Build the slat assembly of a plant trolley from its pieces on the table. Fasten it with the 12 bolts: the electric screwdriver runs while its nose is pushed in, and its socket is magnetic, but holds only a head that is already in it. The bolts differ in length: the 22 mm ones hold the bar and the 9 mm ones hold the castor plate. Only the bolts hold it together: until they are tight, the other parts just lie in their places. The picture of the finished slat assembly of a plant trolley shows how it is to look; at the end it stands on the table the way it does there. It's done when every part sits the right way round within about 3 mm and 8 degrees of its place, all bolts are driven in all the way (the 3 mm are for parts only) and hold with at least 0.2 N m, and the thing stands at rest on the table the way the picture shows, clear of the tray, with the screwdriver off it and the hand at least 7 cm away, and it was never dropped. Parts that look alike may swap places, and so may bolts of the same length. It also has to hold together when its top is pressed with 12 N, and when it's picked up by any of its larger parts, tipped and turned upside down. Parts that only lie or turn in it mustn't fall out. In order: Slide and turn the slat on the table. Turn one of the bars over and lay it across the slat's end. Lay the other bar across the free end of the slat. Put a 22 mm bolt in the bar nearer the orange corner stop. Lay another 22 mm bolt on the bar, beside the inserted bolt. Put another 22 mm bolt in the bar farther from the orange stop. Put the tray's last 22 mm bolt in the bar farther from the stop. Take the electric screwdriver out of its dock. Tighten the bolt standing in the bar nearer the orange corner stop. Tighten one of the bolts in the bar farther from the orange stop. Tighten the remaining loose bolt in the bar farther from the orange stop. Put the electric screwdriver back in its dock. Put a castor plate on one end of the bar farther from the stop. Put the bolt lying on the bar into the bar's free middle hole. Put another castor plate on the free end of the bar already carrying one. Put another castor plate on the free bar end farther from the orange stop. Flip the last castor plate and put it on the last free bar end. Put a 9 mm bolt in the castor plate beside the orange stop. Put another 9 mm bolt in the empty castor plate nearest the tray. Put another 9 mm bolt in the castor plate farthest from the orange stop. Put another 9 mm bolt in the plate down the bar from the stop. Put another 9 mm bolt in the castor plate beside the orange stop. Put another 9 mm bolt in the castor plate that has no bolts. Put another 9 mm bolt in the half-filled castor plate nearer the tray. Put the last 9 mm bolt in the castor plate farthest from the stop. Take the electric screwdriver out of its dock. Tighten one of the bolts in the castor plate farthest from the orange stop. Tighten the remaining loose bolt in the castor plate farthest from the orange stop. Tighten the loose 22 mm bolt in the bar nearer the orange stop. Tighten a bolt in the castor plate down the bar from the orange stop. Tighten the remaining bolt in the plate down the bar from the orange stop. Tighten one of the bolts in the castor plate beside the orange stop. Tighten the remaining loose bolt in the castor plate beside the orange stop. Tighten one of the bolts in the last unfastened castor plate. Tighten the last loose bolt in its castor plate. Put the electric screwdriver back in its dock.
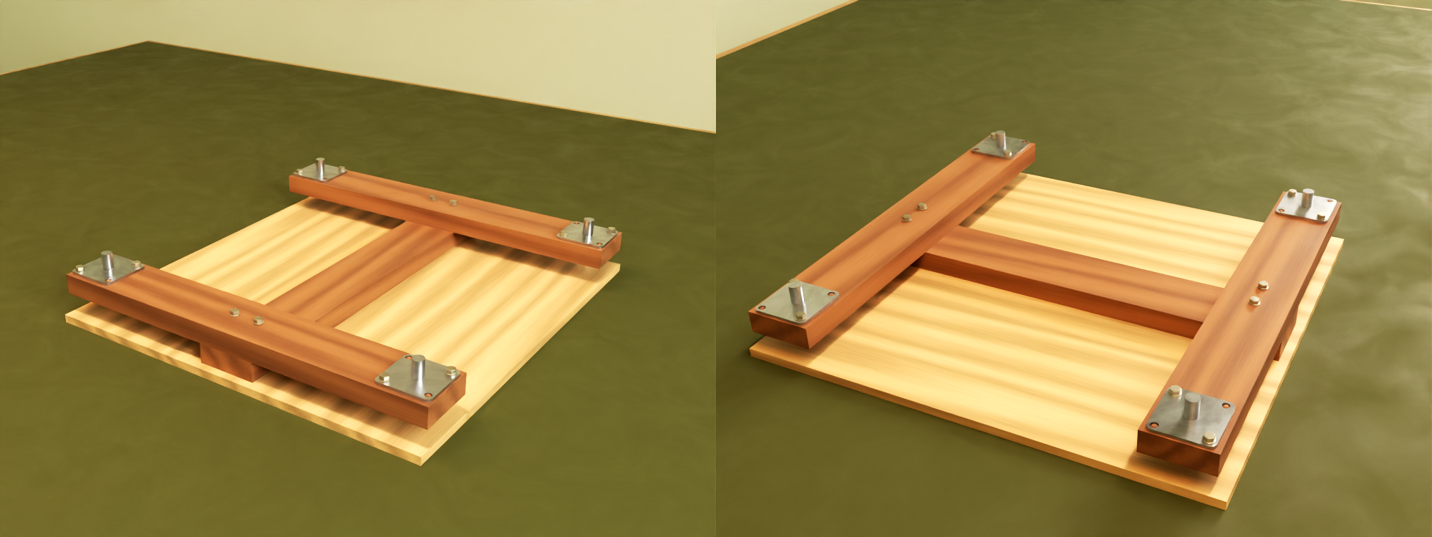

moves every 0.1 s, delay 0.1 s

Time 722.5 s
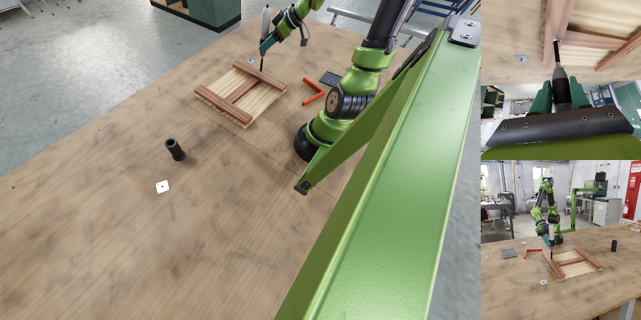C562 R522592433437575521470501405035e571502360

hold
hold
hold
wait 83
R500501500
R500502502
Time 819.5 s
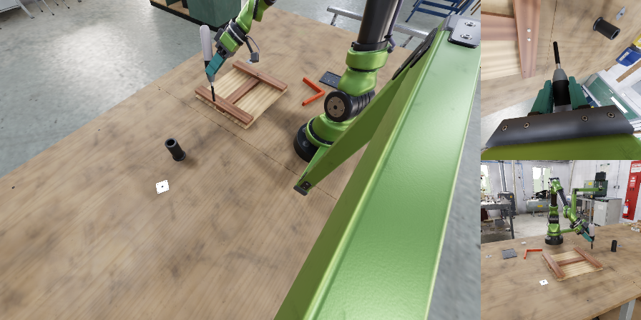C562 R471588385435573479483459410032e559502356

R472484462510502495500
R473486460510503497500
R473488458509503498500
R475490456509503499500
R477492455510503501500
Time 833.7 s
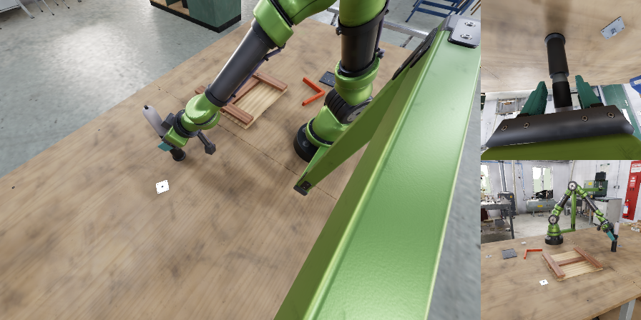C562 R442604325434572520471500404056e535509325

R517497495e511494505
R520496491499501499500
R518493489497504497500
R510492484495506495500
R499492480492509492500
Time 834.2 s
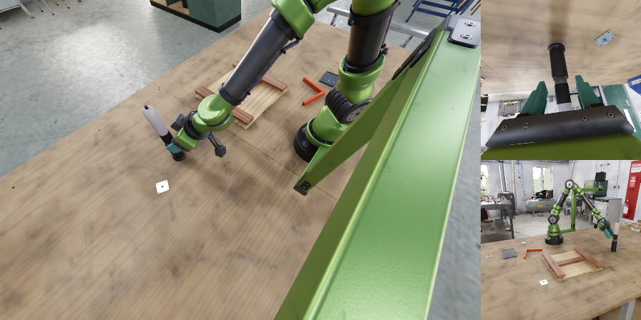C562 R451602322436574520468499405056e541506327

R488495477490513489500
R479502474489517487500
R474512472490519486478
R473520471491519486500
R476526472493517487500
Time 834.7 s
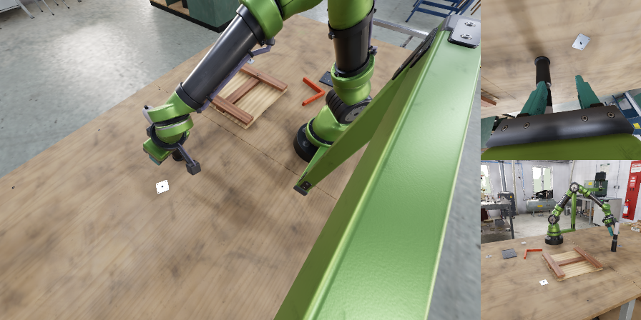C562 R443602309458588521443492418056e528513326

R480530476496515490500
R485530481498512493500
R489526487499509495500
R492520493499505497500
R496513497499502499500
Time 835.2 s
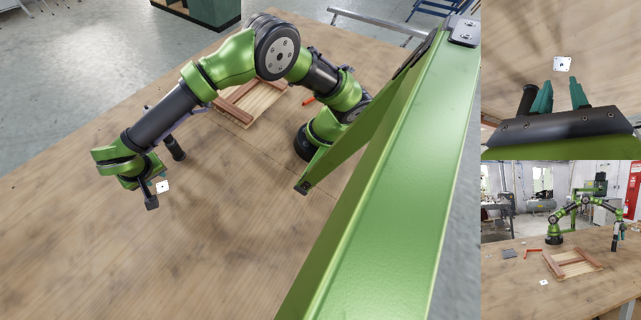C562 R433617297481596522423500436034e509535317

R499507499
hold
hold
hold
R500500500
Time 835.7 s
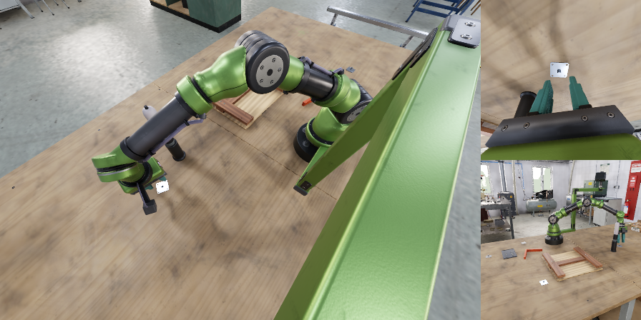C562 R433621296483596522422500438034e508538316

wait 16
R500501500500500500488
R500503500
R501507499
R501512499500501500500
R501515499
R501513499
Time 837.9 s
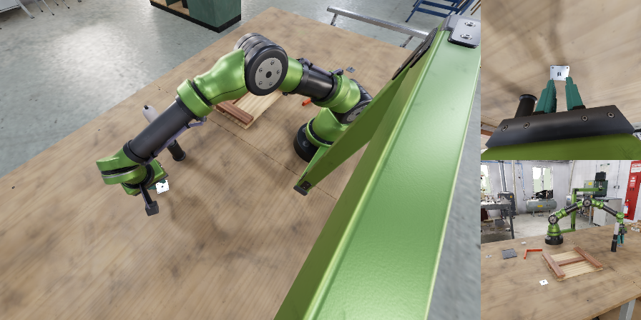C562 R433624296483596522421500438022e507539316

R501509500
hold
hold
R500500500500500500478
hold
hold
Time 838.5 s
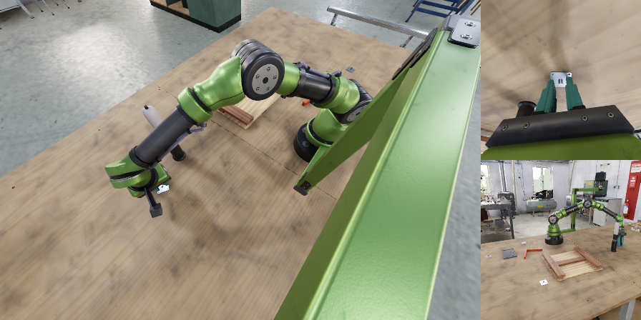C562 R433628296483596522421500439022e506541315

hold
hold
hold
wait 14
R500499500
R500495500
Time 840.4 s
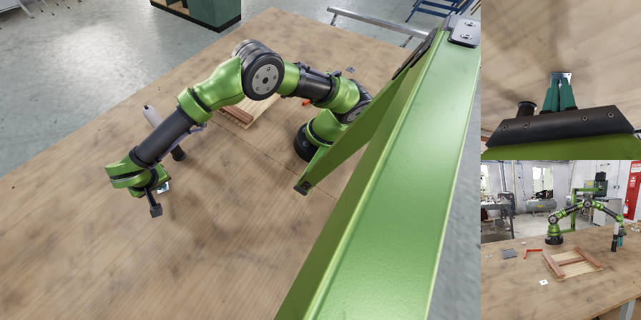C562 R433628296483596522421500439007e506541315

R501491501
R504487503
R508485507
R513485512500499499500
R519487516500498499500
